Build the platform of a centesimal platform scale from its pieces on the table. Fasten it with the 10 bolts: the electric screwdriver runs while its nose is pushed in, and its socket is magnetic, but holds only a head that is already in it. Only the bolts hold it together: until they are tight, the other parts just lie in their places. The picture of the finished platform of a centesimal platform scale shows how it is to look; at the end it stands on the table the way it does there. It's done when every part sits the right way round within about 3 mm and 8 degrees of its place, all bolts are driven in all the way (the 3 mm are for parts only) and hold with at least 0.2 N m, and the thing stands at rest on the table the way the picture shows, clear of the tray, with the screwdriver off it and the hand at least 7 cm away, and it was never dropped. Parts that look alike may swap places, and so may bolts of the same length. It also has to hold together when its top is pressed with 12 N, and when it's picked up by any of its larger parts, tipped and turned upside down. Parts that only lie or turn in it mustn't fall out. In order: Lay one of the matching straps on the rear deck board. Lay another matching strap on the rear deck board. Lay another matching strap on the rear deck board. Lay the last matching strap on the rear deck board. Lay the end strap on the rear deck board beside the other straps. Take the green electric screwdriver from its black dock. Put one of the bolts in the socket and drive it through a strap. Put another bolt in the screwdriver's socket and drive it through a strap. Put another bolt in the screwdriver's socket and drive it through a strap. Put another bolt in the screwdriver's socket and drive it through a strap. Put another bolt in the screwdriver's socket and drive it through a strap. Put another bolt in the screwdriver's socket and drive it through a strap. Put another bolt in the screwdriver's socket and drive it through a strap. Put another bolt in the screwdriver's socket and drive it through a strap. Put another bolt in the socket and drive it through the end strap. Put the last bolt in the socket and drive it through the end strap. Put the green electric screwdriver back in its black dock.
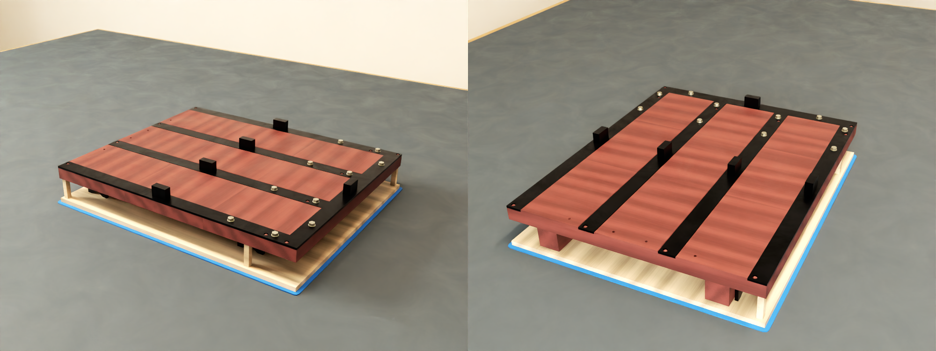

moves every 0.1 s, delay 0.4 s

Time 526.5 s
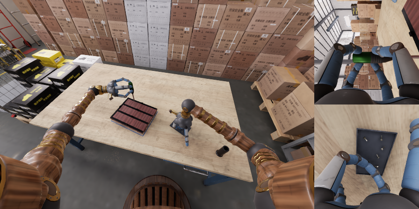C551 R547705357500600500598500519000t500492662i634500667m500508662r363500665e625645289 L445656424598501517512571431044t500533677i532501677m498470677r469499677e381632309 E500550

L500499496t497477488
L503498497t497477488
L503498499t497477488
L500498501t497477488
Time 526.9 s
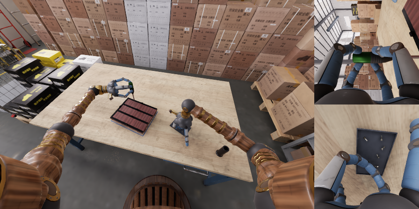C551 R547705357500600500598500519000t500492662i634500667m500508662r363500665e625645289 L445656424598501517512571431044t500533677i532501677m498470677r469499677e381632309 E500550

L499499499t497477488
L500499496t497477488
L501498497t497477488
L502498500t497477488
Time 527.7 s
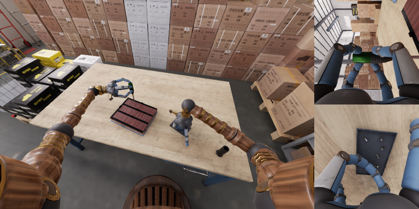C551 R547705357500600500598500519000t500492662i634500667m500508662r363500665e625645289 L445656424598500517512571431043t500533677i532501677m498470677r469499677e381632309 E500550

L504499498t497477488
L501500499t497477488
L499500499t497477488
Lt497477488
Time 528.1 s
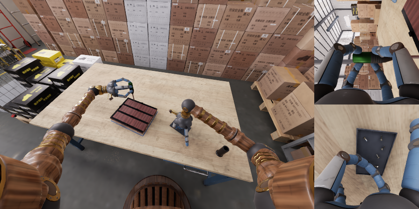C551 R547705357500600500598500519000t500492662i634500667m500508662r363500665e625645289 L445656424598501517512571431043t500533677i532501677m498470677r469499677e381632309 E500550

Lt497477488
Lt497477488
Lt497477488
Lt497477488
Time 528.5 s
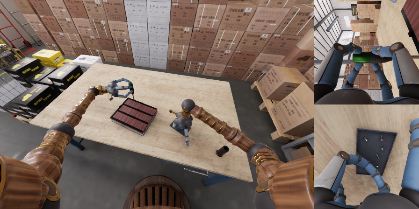C551 R547705357500600500598500519000t500492662i634500667m500508662r363500665e625645289 L445656424598501517512571431043t500533677i532501677m498470677r469499677e381632309 E500550

Lt497477488
Lt497477488
Lt497477488
Lt497477488
Lt497477488
Lt497477488
Lt497477488
Lt497477488
Lt497477488
Lt497477488
Lt497477488
Lt497477488
Lt497477488
Lt497477488
Lt497477488
Lt497477488
Lt497477488
Lt497477488
Lt497477488
Lt497477488
Lt497477488
Lt497477488
Lt497477488r534518478
Lt497477488
Lt497477488
Lt497477488
Lt497477488
Lt497477488
Lt497477488
Lt497477488
Lt497477488
Lt497477488
Lt497477488
Lt497477488
Lt497477488
Lt497477488
Lt497477488
Lt497477488
Lt497477488
Lt497477488
Lt497477488
Lt497477488
Lt497477488
Lt497477488
Lt497477488
Lt497477488
Lt497477488
Lt497477488
L501500499t497477488
L501502498t497477488
L501503498t497477488
L501504498t497478488
L501504499t497478488
Lt497478488
L501503499t497478488
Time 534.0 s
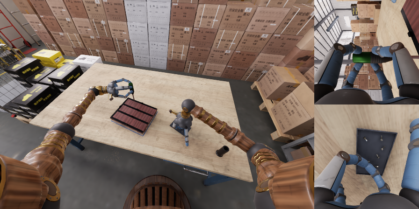C551 R547705357500600500598500519000t500492662i634500667m500508662r363500665e625645289 L445657424598501517512571431043t500533677i532501677m499470677r469499677e381632309 E500550

L501503499t497478488
L501503499t497478488
L501503499t497478489r533519479
L501504499t497478489
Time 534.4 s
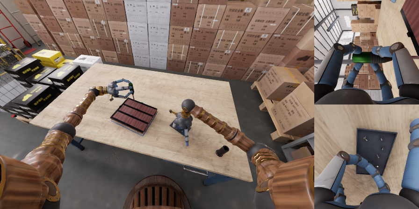C551 R547705358500600500598500519000t500492662i634500667m500508662r363500665e625645290 L445658424598500517512571431043t500533677i532501677m499470677r470499677e382633310 E500550

Lt497478488
L501504498t497478488
Lt497478488
L501504499t497478488
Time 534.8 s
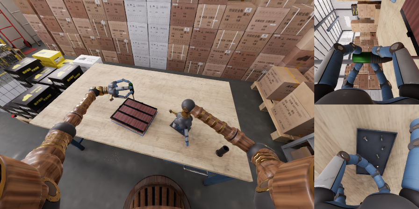C551 R547705358500600500598500519000t500492662i634500667m500508662r363500665e625645290 L445658424598500517512571431043t500533677i532501677m499470677r470499677e382633310 E500550

Lt497478489
Lt497478489
Lt497478489
L501504499t497478489
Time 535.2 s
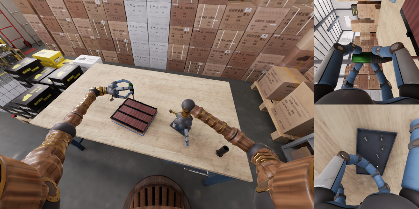C551 R547705358500600500598500519000t500492662i634500667m500508662r363500665e625645290 L445658424598500517512571431043t500533677i532501677m499470677r470499677e382633310 E500550

Lt497478489m519534478
L501504498t497478489
Lt497478489
Lt497478489
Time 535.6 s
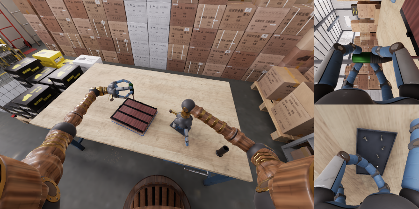C551 R547705358500600500598500519000t500492662i634500667m500508662r363500665e625645290 L445659424598500517512571431043t500533677i532501677m499470678r470499677e383633311 E500550

L501504499t497478489
Lt497478489
Lt497478489
Lt497478488
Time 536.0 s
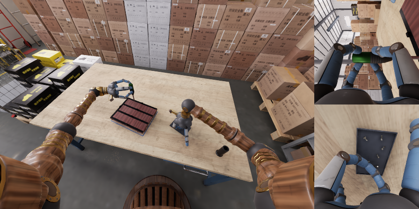C551 R547705358500600500598500519000t500492662i634500667m500508662r363500665e625645290 L445659424598500517512571431043t500533677i532501677m499470678r470499677e383633311 E500550

Lt497478488
Lt497478489
Lt497478489
Lt497478489
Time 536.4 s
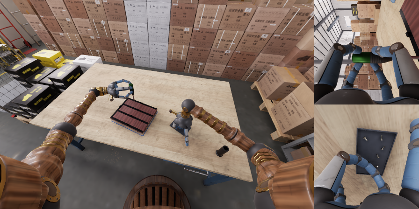C551 R547705358500600500598500519000t500492662i634500667m500508662r363500665e625645290 L445659424598500517512571431043t500533677i532501677m499470678r470499677e383633311 E500550

Lt497478488
Lt497478488
Lt497477488i467481479m519533479r532519480
Lt497478488
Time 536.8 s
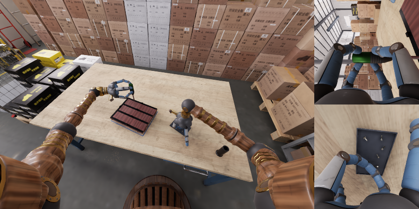C551 R547705358500600500598500519000t500492662i634500667m500508662r363500665e625645290 L445659424598500517512571431043t500533677i532501677m499470678r470499677e383633311 E500550

Lt497478488
Lt497478488
Lt497478488
Lt497478488
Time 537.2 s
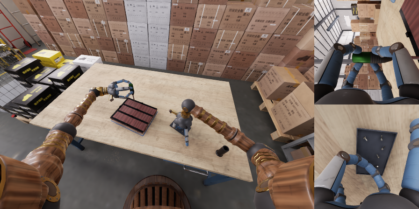C551 R547705358500600500598500519000t500492662i634500667m500508662r363500665e625645290 L445659424598500517512571431043t500533677i533501678m499470677r470499677e383633311 E500550

Lt497478488
Lt497478488
Lt497478488
Lt497478488
Lt497478488
Lt497478488
Lt497478488
Lt497478488
Lt497478488
Lt497478488
Lt497478488
Lt497478488i466481479
Lt497478488
Lt497478488
Lt497478488
Lt497478488
Lt497478488
Lt497478488r532519480
Lt497478488
Lt497478488
Lt497478488
Lt497478488
Lt497478488
Lt497478488
Lt497478488
Lt497478488
Lt497478488
Lt497478488
Lt497478488
Lt497478488
Lt497478488
Lt497478488
Lt497478488i466481478
Lt497478488
Lt497478488
Lt497478488
Lt497478488m519534478
Lt497478488
Lt497478488
Lt497478488
Lt497478488
Lt497478488
Lt497478489r531519481
Lt497478489
Lt497478489
Lt497478488
Lt497478488
Lt497478488
Lt497478489
Lt497478489
Lt497478489
Lt497478489
Lt497478488
Lt497478488
Lt497478488
Lt497478489
Lt497478489
Lt497478489
Lt497478488
Lt497478488
Lt497478489
Lt497478489
Lt497478489
Lt497478488
Lt497478488
Lt497478489
Lt497478489
Lt497478489
Lt497478488
Lt497478488
Lt497478489
Lt497478489
Lt497478489
Lt497478489
Lt497478488
Lt497478488
Lt497478489
Lt497478489
R500497499 L500500498t497478489
R500487499e502494506 L501491498t497478488e495495501
R501476500501499500500 L503482497t497478488
R502464501501498502500e514479513 L512474492500501500500t497478488i466481478
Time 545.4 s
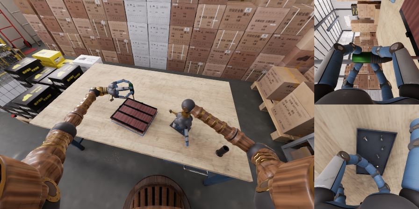C551 R547705358500600500598500519000t500492662i634500667m500508662r363500665e625645290 L445659424598500517512571431043t500533677i532501678m499470677r470499677e383633311 E500550

R504457502502496506500e522471511 L523472486500502500500t497478488
R510457508506491514500 L534477481501503500500t497478488
R516462514509487521500e527494467 L540482479501504500500t497478488
R519469516512485525500e518510453 L542482480500504500500t497478489
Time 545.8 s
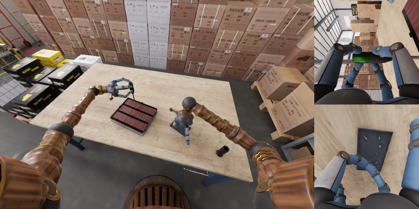C551 R547697357500600501598500520000t500492662i634500667m500508662r363500665e626643290 L446654423599501517512571430043t500533677i532501677m499470677r470499677e380632308 E500550

R520475517514485526500 L540479481500504500500t497478489e501501501
R517479516516485525500 L537475482500504499500t497478488
R513479515518486525500 L535472483500504499500t497478488
R508479513520487524500 L534470483500504500500t497478488e501493508
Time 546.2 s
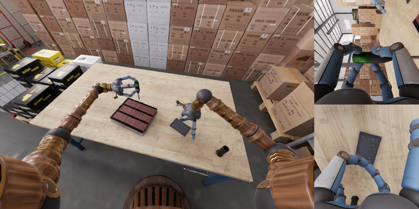C551 R550680362476597509591519536000t500492662i634500667m500508662r363500665e637635286 L461645416599501512508571430043t500533677i532501677m499470677r470499677e378635303 E500550

R504479512522489524500 L533467483500505500500t497478489
R498480511523490523500 L531466484500504499500t497478489
R493481510523492523500 L531466485500504499500t497478488e501490512
R488481508524493523500 L530466484500504499500t497478488
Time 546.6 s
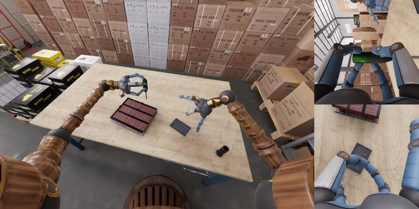C551 R555669370439577521569537562000t500492662i634500667m500508662r363500665e639643266 L478634408600501507504571430043t500533677i532501677m499470677r470499677e377636303 E500550

R484481507525494522500 L531467483500504500500t497478488
R480482505525496521500 L531467483501504500500t497478488e505487515
R479482505524498521500 L530466482501504499500t497478488
R480484505521500519500 L530466482500504499500t497478488e506486516
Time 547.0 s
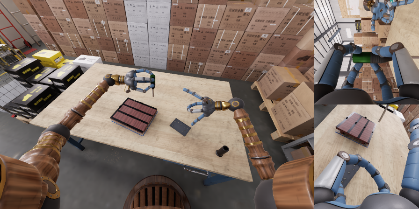C551 R553659375415542530545532583000t500493662i634500667m500508662r363500665e628655254 L492620402600501500499571429043t500533677i532501677m499470677r470499677e377631307 E500550

R483486504517501515500 L531466483500504499500t497478489
R488489503513501511500 L531465484500504499500t497478489e509483520
R492493501509501508500m501499499 L531466485500504500500t497478488
R496496500 L530467485500503500500t497478488
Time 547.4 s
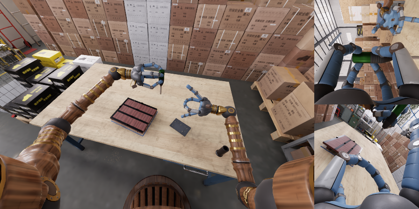C551 R544649378406501533533511594000t500493662i634500667m500508662r363500665e607668252 L507606394600502494495571430043t500533677i532501677m499470677r470499677e378626313 E500550

L529468484500503499500t497478488e513483518
Rm500499499 L526472486500503499500t497478488
L521476488t497478488
L515482491500502499500t497478489
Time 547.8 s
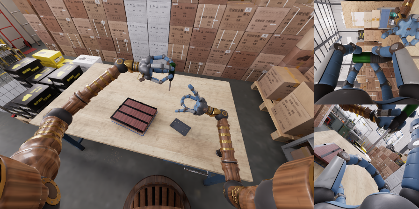C551 R540644379407481533534500594000t500493662i634500667m500508662r363500665e594673253 L521590388599502488490571430043t500533677i532501677m499470677r470499677e381617321 E500550

L508488494t497478489
L504494497t497478488
Rm499499499 L500497498t497478488
Lt497478488
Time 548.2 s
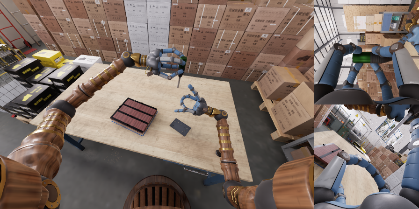C551 R540645379408481533534500594000t500493662i634500667m501508662r363500665e593673253 L531580382599501484488571430043t500533677i532501677m499470677r470499677e385610328 E500550

Lt497478488
Lt497478488
Lt497478489
Lt497478489i467481479
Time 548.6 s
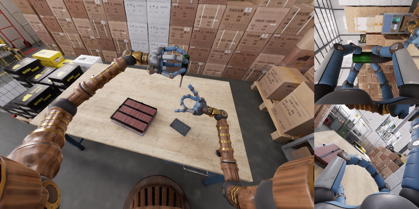C551 R540645379408481533534500594000t500493662i634500667m500508662r363500665e593673253 L533578381599501483487571430043t500533677i532501677m499470677r470499677e387609330 E500550

Lt497478488
Lt497478488
Lt497478488
Lt497478488
Lt497478488
Lt497478489
Lt497478489
Lt497478488
Lt497478488
Lt497478488
Lt497478488
Lt497478488
Lt497478488
Lt497478488
Lt497478488
Lt497478488
Lt497478488
Rt500500501 Lt497478488
Lt497478488
Lt497478488
Rt500501499 Lt497478488
Lt497478488
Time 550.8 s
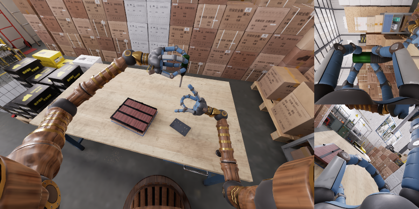C551 R540645379408481533534500594000t500493662i634500667m500508662r363500665e593673253 L533578381599501483487571430043t500533677i532501677m499470677r470499677e387609330 E500550

Lt497478488
Lt497478488
Lt497478488
Lt497478488
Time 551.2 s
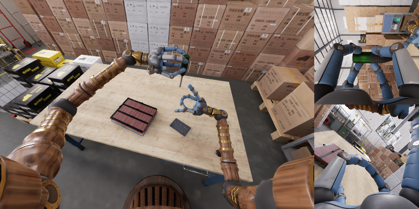C551 R540645379408481533534500594000t500492663i634500667m500508662r363500665e593673253 L533578381599501483487571430043t500533677i532501677m499470677r470499677e387609330 E500550

Lt497478488
Lt497478488
Lt497478488
Lt497478488
Lt497478488
Rm500498499 Lt497478488
Lt497478488
Lt497478488
Lt497478488
Lt497478488
Lt497478488
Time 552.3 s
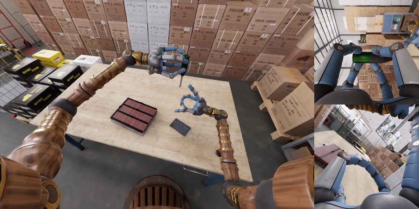C551 R540645379408481533534500594000t500492662i634500667m500508662r363500665e593673253 L533578381599501483487571430043t500533677i532501677m499470677r470499677e387609330 E500550

Lt497478488
Lt497478488
Lt497478488
Lt497478488
Lt497478488
Lt497478488
Lt497478488
Lt497478488
Lt497478488
Lt497478488
Lt497478488
Lt497478488r532519480
Lt497478488
Lt497478488
Lt497478488
Lt497478488
Rm500498498 Lt497478488
Rt500501500 Lt497478488
Lt497478488
Lt497478488
Lt497478488
Rm500498499 Lt497478488
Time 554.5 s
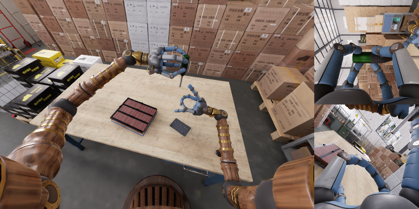C551 R540645379408481533534500594000t500492662i634500667m500508662r363500665e593673253 L533578381599501483487571430043t500533677i532501677m499470677r470499677e387609330 E500550

Rt500501499m500499500 Lt497478488
Lt497478488
Lt497478488
Lt497478488
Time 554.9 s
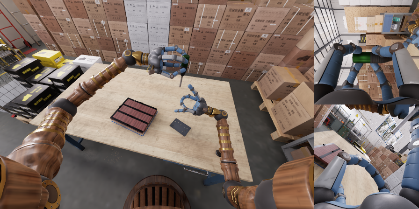C551 R540645379408481533534500594000t500493663i634500667m500507661r363500665e593673253 L533578381599501483487571430043t500533677i532501677m499470677r470499677e387609330 E500550

Lt497478488
L500502499500502500500t497478488
L501506499500505500500t497478488
L503511499500507500500t497478488e515503507
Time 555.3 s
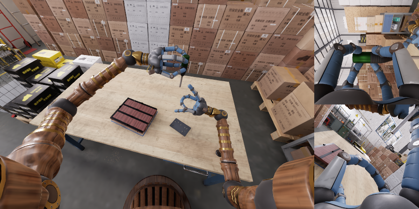C551 R540645379408481533534500594000t500493663i634500667m500507661r363500665e593673253 L533578381599501483487571430043t500533677i532501677m499470677r470499677e387609330 E500550

L505515499500509500500t497478488
L505516499500511500500t497478488
L505516499500512500500t497478488
L506517499500511500500t497478488
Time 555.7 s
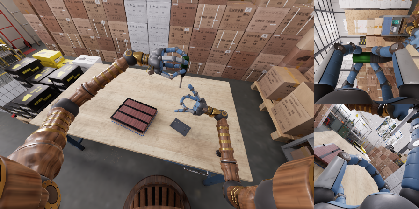C551 R540645379408481533534500594000t500493663i634500667m500507661r363500665e593673253 L533580381598501478484571431043t500533677i532501677m499470677r470499677e389610330 E500550

L506518498500511500500t497478488e531509508
L507520497500509500500t497478488
L508522498500507500500t497478488
L506518497501504500500t497478488
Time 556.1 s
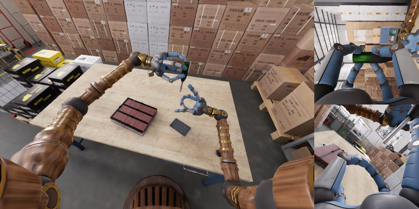C551 R540645379408481533534500594000t500493663i634500667m500507661r363500665e593673253 L535588381593501462473570434043t500533677i532501677m499470677r470499677e398612334 E500550

L504513496t497478488
R499499498 L502507497500501500500t497478488
Lt497478488
L499499499500500501500t497478488
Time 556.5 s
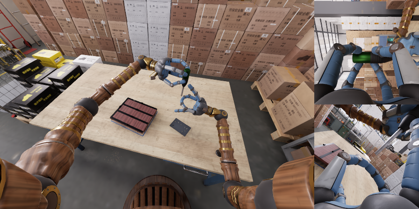C551 R539644379408481533534500594000t500493663i634500667m500507661r363500665e593673253 L538597380587501451465570438043t500533677i532501677m499470677r470499677e409615336 E500550

L499499499t497478488
Lt497478488
Lt497478488
Lt497478488
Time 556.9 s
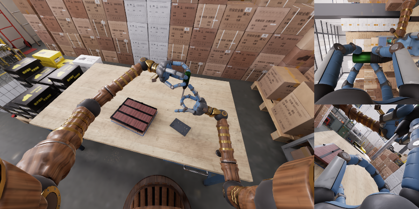C551 R540644379408481533534500594000t500493663i634500667m500507661r363500665e593673253 L540600380586501450464570439043t500533677i532501677m499470677r470499677e411617336 E500550

Lt497478488
Lt497478488
Lt497478488
Lt497478488
Lt497478488
Lt497478488
Lt497478488
Lt497478488
Lt497478488
Lt497478488
Lt497478488
Lt497478488
Lt497478488
Lt497478488
Lt497478488
Lt497478488
Lt497478488
Lt497478488
Lt497478488
Lt497478488
Lt497478488
Lt497478488
Lt497478488
Lt497478488
Lt497478488
Lt497478488
Lt497478488
Lt497478488
Lt497478488
Lt497478488
Lt497478488
Lt497478488
Lt497478488
Lt497478488
Lt497478488
Lt497478488
Lt497478488
Lt497478488
Lt497478488
Lt497478488
Lt497478488
Lt497478488
Lt497478488
Lt497478488
Lt497478488
Lt497478488
L499498498500499499500t497478488
L499499498500497499500t497478488
L499499498500495500500t497478488
L498498498500494500500t497478488
L498498498500494500500t497478488
L498498498500495499500t497478488
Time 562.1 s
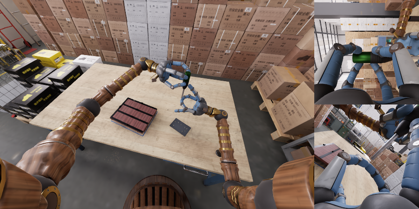C551 R540645379408481533534500594000t500493663i634500667m500507661r363500665e593673253 L540600380587501450464570439043t500533677i532501677m499470677r470499677e411617336 E500550

L498498498500497499500t497478488
L499499498500498500500t497478488
Lt497478488
Lt497478488
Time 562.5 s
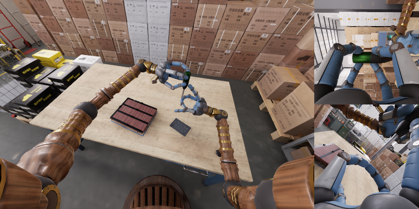C551 R540644379408481533534500594000t500493663i634500667m500507661r363500665e593673253 L540600380591501459470570436043t500533677i532501677m499470677r470499677e406621332 E500550

Lt497478488
Lt497478488
Lt497478488
Lt497478488
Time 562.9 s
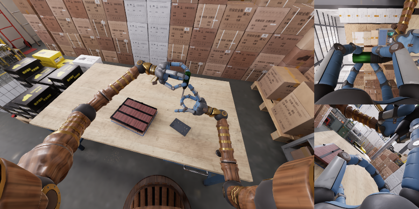C551 R540644379408481533534500594000t500493663i634500667m500507661r363500665e593673253 L540600380592501461472570435043t500533677i532501677m499470677r470499677e405622332 E500550

Lt497478488
Lt497478488
Lt497478488
Lt497478488
Lt497478488
Lt497478488
Lt497478488
Lt497478488
Lt497478488
Lt497478488
Lt497478488
Lt497478488
Lt497478488
Lt497478488
Lt497478488
Lt497478488
Lt497478488
Lt497478488
Lt497478488
Lt497478488
Lt497478488
Lt497478488
Lt497478488
Lt497478488
Lt497478488
Lt497478488
Lt497478488
Lt497478488
Lt497478488
Lt497478488
Lt497478488
Lt497478488
Lt497478488
Lt497478488
Lt497478488
Lt497478488
Lt497478488
Lt497478488
Lt497478488
Lt497478488
Lt497478488
Lt497478488
Lt497478488
Lt497478488
Lt497478488
Lt497478488
Lt497478488
Lt497478488
Lt497478488
Lt497478488
Lt497478488
Lt497478488
Lt497478488
Lt497478488
Lt497478488
Lt497478488
Lt497478488
Lt497478488
Lt497478488
Lt497478488
Lt497478488
Lt497478488
Lt497478488
Lt497478488
Lt497478488
Lt497478488
Lt497478488
Lt497478488
Lt497478488
Lt497478488
Lt497478488
Lt497478488
Lt497478488
Lt497478488
Lt497478488
Lt497478488
Lt497478488
Lt497478488
Lt497478488
Lt497478488
Lt497478488
Lt497478488
Lt497478488
Lt497478488
Lt497478488
Lt497478488
Lt497478488
Lt497478488
Lt497478488
Lt497478488
Lt497478488
Lt497478488
Lt497478488
Lt497478488
Lt497478488
Lt497478488
Lt497478488
Lt497478488
Lt497478488
Lt497478488
Lt497478488
Lt497478488
Lt497478488
Lt497478488
Lt497478488
Lt497478488
Lt497478488
Lt497478488
Lt497478488
Lt497478488
Lt497478488
Lt497478488
Lt497478488
Lt497478488
Lt497478488
Lt497478488
Lt497478489
Lt497478489
Lt497478488
Lt497478488
Lt497478488
Lt497478488
Lt497478488
Lt497478488
Lt497478488
Lt497478488
Lt497478488
Lt497478488
Lt497478488
Lt497478489
Lt497478489
Lt497478488
Lt497478488
Lt497478488
Lt497478488
Lt497478488
Lt497478488
Lt497478488
Lt497478488
Lt497478488
Lt497478489
Lt497478489
Lt497478488
Lt497478488
Lt497478488
Lt497478488
Lt497478488
Lt497478488
Lt497478488
Lt497478488
Lt497478489
Lt497478489
Lt497478488
Lt497478488
Lt497478488
Lt497478488
Lt497478488
Lt497478488
Lt497478488
Lt497478488
Lt497478489
Lt497478489
Lt497478488
Lt497478488
Lt497478488
Lt497478488
Lt497478488
Lt497478488
Lt497478488
Lt497478488
Lt497478489
Lt497478489
Lt497478488
Lt497478488
Lt497478488
Lt497478488
Lt497478488
Lt497478488
Lt497478488
Lt497478488
Lt497478488
Lt497478488
Lt497478488
Lt497478488
Lt497478488
Lt497478488
Lt497478488
Lt497478488
Lt497478488
Lt497478488
Lt497478488
Lt497478488
Lt497478488
Lt497478488
Lt497478488
Lt497478488
Lt497478488
Lt497478488
Lt497478488
Lt497478488
Lt497478488
Lt497478488
Lt497478488
Lt497478488
Lt497478488
Lt497478488
Lt497478488
Lt497478488
Lt497478488
Lt497478488
Lt497478488
R502500497 L496497500t497478489
R511502494500500499500 L489491502500497500500t497478489e490496499
R518506490498500495500 L484482503500494500500t497478488
R517511487495500485500e526491493 L483470502501491500500t497478488
R511515486492499475500 L487463500501489500500t497478488
R504517487490499471500 L492463498500490500500t497478488e480487497
R498518489489500470500 L497469497500492499500t497478488
R495517490489500469500 L499478498500494499500t497478488
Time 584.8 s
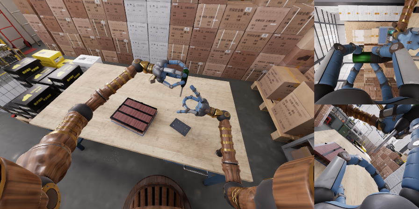C551 R544646377407484534534501594000t500493663i634500667m500507661r363500665e594673251 L536596381594501465475570433043t500533677i532501677m499470677r470499677e400620330 E500550

R494517490489500469500 L498485498t497478488e494493501
R494517490489500470500 L498492498500499499500t497478488
R494517490489500470500 Lt497478488
R494517490489500469500 Lt497478488
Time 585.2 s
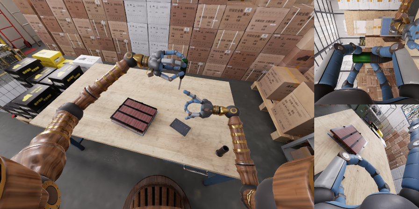C551 R547656372409527532534500594000t500493663i634500667m500507661r363500665e612666250 L533582382598501480485571431043t500533677i532501677m499470677r470499677e391616329 E500550

R493517490489500469500e521461557 L499498498500500500500t497478488
R493518491489500470500 Lt497478488
R493522492489499470500 Lt497478488
R493529492489499470500 Lt497478489
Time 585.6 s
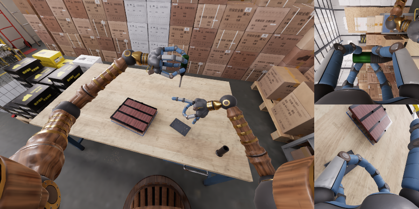C551 R545666368433570524534500594000t500493663i634500667m500507661r363500665e630652261 L532578382598501483487571431043t500533677i532501677m499470677r470499677e389613329 E500550

R494534492491500474500e480481554 L498499499t497478489
R496537493495500483500 Lt497478488
R499538495497500491500 Lt497478488
R500537496 Lt497478488
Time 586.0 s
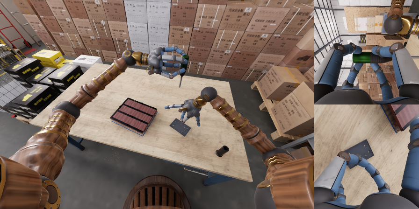C551 R544678363477597507533500594000t500493663i634500667m500507661r363500665e633634293 L533578381598501483487571430043t500533677i532501677m499470677r470499677e389613329 E500550

R499534498e494510495 Lt497478488
R498529499 Lt497478488
R498524499 Lt497478488
R498517499 Lt497478488
